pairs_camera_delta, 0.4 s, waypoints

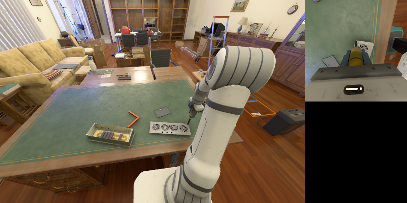R 286 91 741, 0 74 67, 15 66 -73, 33. Base. Camera 709, 0 -75 -66

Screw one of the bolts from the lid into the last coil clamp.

position x=+0 y=-2 z=-3 rotation rx=-0.2 ry=+0.0 rz=+0.1 grip=-33 | base forward=+0 left=+0 turn_left=+0.0
